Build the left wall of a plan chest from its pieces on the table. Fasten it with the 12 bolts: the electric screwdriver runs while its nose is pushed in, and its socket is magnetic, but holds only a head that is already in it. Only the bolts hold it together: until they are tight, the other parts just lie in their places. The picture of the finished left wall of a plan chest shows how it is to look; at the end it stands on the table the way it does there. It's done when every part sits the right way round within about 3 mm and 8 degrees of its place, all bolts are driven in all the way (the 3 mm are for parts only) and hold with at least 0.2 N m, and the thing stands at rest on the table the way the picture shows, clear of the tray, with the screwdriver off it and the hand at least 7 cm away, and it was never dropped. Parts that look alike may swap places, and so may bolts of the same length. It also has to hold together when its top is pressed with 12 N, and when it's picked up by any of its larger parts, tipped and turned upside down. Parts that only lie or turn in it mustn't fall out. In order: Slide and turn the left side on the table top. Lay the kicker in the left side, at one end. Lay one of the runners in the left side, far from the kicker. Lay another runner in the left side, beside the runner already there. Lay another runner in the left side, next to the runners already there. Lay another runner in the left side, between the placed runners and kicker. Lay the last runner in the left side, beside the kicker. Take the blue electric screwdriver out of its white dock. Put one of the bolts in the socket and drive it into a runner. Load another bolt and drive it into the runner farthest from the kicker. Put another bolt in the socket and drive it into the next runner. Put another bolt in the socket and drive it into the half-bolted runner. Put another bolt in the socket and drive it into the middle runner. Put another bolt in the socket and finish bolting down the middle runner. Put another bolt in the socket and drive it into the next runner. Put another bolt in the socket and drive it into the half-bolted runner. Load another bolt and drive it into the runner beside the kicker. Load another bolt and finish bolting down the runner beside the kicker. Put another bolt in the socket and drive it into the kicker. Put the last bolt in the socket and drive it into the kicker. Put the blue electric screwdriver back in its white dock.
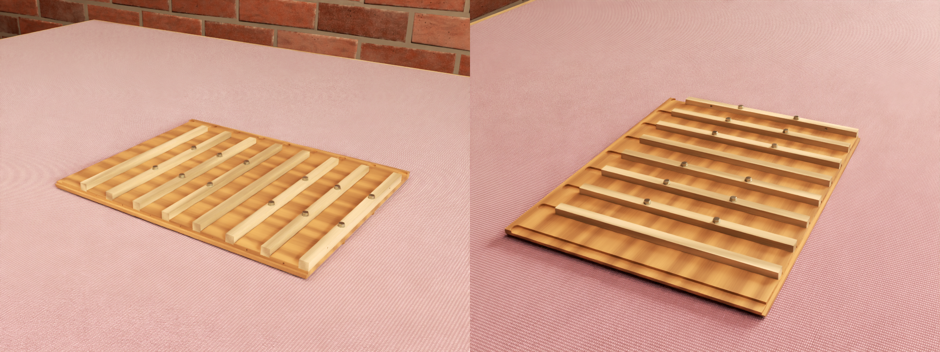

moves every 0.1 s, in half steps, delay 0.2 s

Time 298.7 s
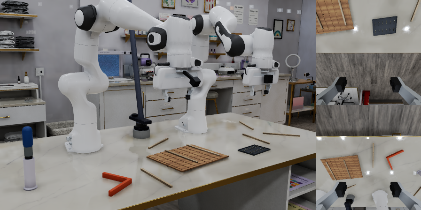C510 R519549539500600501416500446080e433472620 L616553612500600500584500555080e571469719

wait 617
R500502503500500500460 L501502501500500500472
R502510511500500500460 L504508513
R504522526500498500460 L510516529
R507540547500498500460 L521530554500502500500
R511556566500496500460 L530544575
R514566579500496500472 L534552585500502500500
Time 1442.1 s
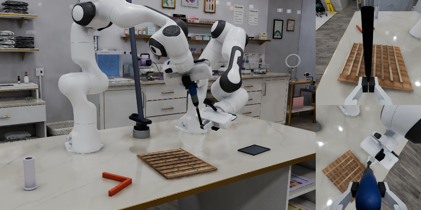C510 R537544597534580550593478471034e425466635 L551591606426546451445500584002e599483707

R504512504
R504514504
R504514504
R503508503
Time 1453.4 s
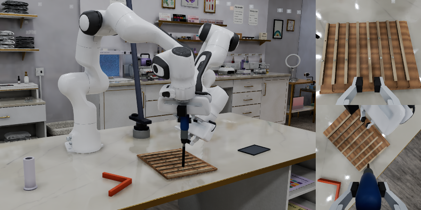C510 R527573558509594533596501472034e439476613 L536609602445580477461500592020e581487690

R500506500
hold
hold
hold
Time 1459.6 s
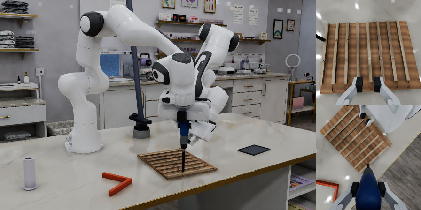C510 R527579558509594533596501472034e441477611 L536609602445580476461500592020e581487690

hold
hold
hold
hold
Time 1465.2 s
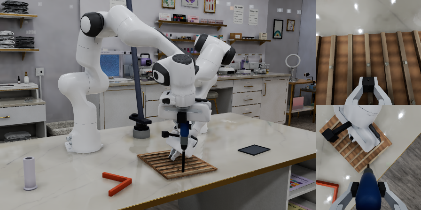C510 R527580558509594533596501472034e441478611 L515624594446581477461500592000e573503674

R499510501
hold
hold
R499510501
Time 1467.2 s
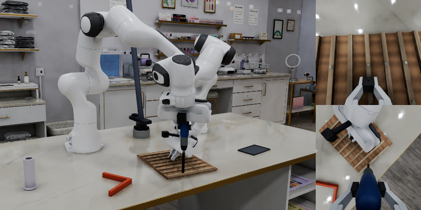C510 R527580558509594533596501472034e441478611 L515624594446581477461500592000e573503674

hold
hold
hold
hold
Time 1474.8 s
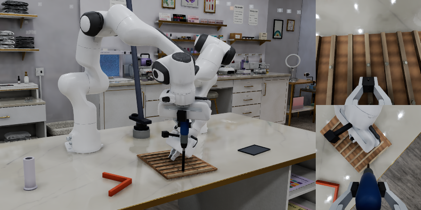C510 R527577558509594533596501472034e440477612 L515624594446581477461500592000e573503674

R465430491500512503500 L510480505
R441436485500520506500 L519466507
R422446484500526508500 L528460513500502497540
R408454481500532508500 L533460516499508490500
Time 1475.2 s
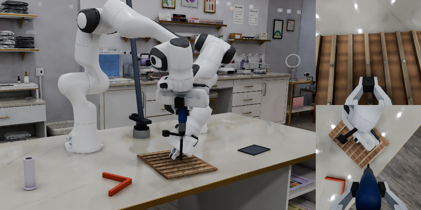C510 R524564557509594532595502468034e435473617 L517622594446581477461500592000e574501675

R402462478500534508500 L530462516501514480500
R401470476497536508500 L526466517502524469500
R399478477497536508500 L523466517502532458500
R399482477497536508500 L522466518503540449500
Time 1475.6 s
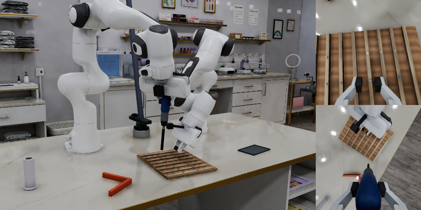C510 R506554553511595530585506447034e425468625 L523614597451585479466503594029e571492682

R401488479495536507500 L522464518504546448500
R401492479495536507500 L524462521507550451500
R398496476496538504500 L526460523508550458500
R397498474496538504500 L520466520507542469500
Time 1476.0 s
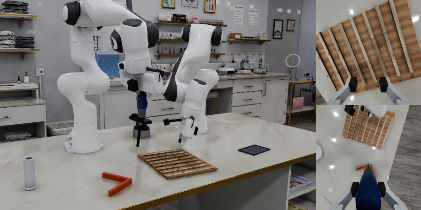C510 R485551549513596524567509427034e417465634 L527607601476597492495508600040e557483690

R398496476496536504500 L515476514505530479500
R399490477496536504500 L509488508503516489500
R399486475496538501500 L504496502502506496500
R399480475494538500500 L500500500
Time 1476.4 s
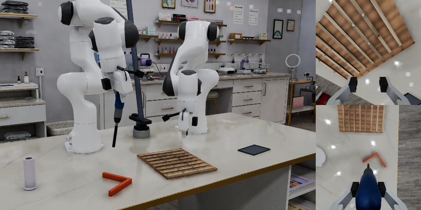C510 R463550544516597517544508411034e410464641 L532600605498600500526501597040e554479696

R398478476496538501500
R399476477494538500500e494502527
R399480477496538498500
R399478477495538497500
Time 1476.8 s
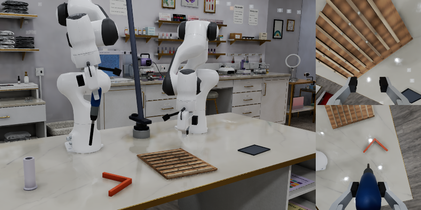C510 R442547539520598509518505402034e406465648 L532600605500600500529500596040e553479697

R398476479496538496500
R395474479496538496500
R393476480497536494500
R395476479496536493500
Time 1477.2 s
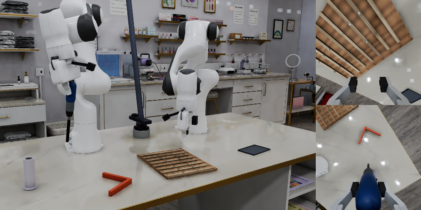C510 R421542534523597499490502401034e405465652 L532600605500600500529500596040e553479697

R399478477495538491500
R406482476495536491500
R413486478496532493500
R437504484497524494500
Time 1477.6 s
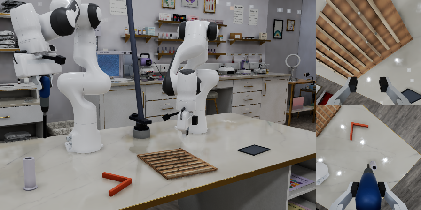C510 R402538531527596492467501406034e404465652 L532600605500600500529500596040e553479697

R464524492497514497500
R487542498499506499500
R496548498
R501548499
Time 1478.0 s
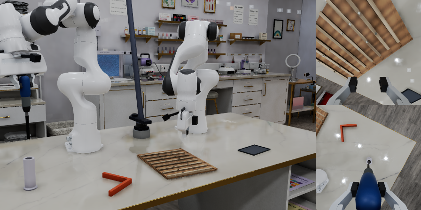C510 R386539527530594483448501415034e403465648 L532600605500600500529500596040e553479697

R503544500
R501538501
R500536500
R500532500
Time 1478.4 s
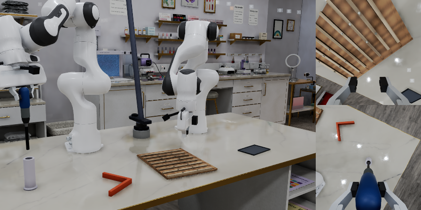C510 R385549526530594482447501415034e403465645 L532600605500600500529500596040e553479697

R501532501
R500536500
R500540500
R500546500
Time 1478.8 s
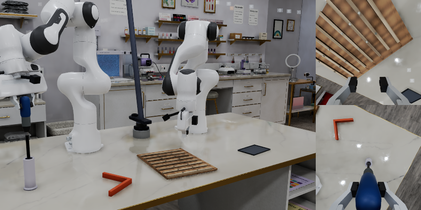C510 R385556526530594482447501415034e403465642 L532600605500600500529500596040e553479697

R499548501
R499548501
R501544501
R500536500
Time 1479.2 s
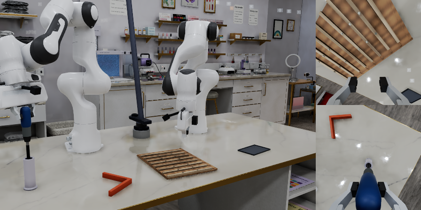C510 R385566526530594482447501415034e403465637 L532600605500600500529500596040e553479697

R500524500
R499512501
hold
hold
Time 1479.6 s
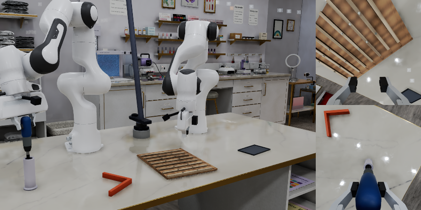C510 R385574526530594482447501415034e403466631 L532600605500600500529500596040e553479697

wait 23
R500500500
R500502497
R500506497
R501510499
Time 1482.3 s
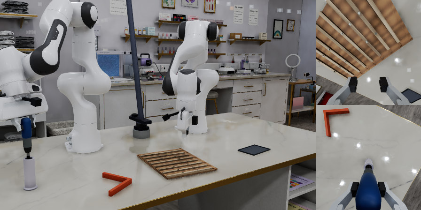C510 R385574526529594482447501415034e403466631 L532600605500600500529500596040e553479697

R500514500
R500516500
R500514500
R500510500
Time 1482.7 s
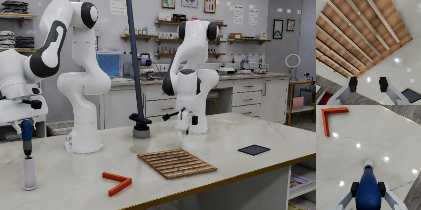C510 R385577526529594482447501415034e404466629 L532600605500600500529500596040e553479697

R500510500
R500510500
R500508500
R500506500
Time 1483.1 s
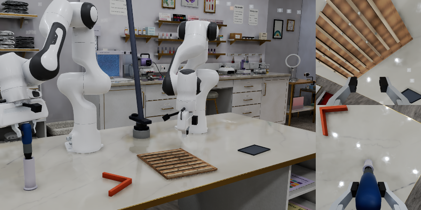C510 R385580526529594482447501415034e404466627 L532600605500600500529500596040e553479697

R500506500
R500506500
R499504501
R497504500
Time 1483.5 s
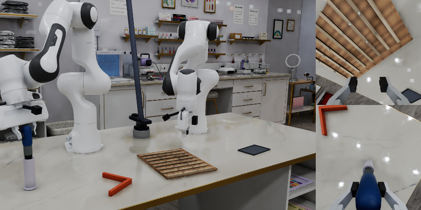C510 R385582526530594482447501415034e404467625 L532600605500600500529500596040e553479697

R497504500
R497504500
R497504500
hold
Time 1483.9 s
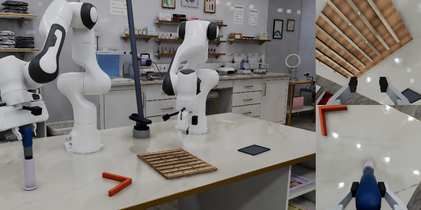C510 R386582526530594482447501415034e404467625 L532600605500600500529500596040e553479697

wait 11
R497500500
R499502499501500501532
R499502499500500500500
R500500500
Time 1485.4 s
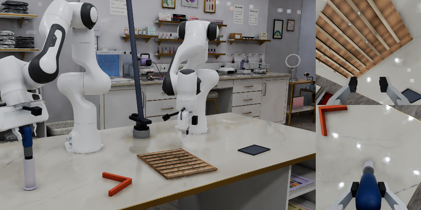C510 R386582526531594483447502415034e404467624 L532600605500600500529500596040e553479697

hold
hold
hold
hold
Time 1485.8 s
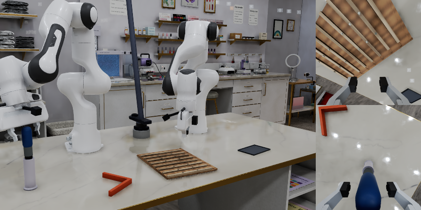C510 R385582526531594482447502415066e404467624 L532600605500600500529500596040e553479697

R501498499
R501492499
R500480500
R499466499
R497452497
R499444499
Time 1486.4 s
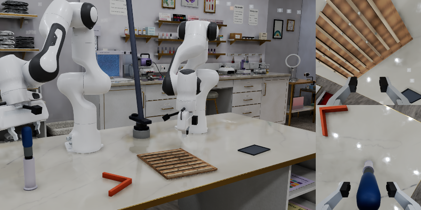C510 R386581526531594483447502415066e404467626 L532600605500600500529500596040e553479697

R499444501
R500452500
R500466500
R500480500
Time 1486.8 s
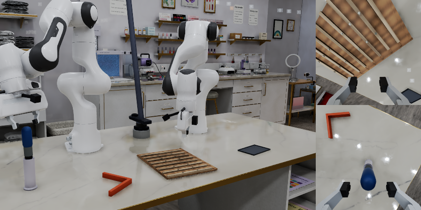C510 R385570526530594482447501415066e403465633 L532600605500600501529500596040e553479696

hold
R500498500
hold
hold
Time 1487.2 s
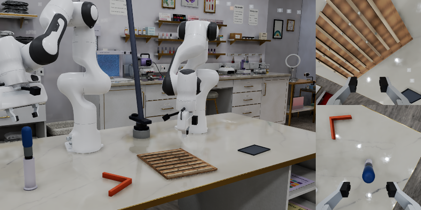C510 R385565526531594483447502415066e403465636 L532600605500600500529500596040e553479697

hold
hold
hold
hold
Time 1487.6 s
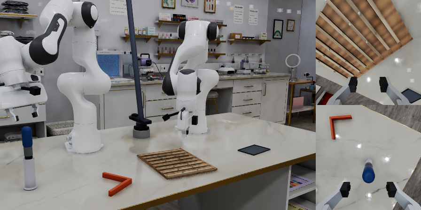C510 R385565526531594483447502415066e403465636 L532600605500600500529500596040e553479697

hold
hold
hold
hold
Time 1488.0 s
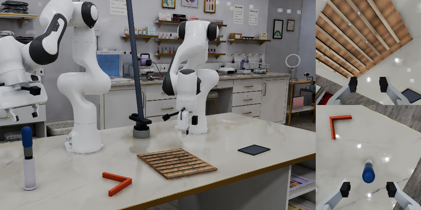C510 R385565526531594483447502415066e403465636 L532600605500600500529500596040e553479697

done
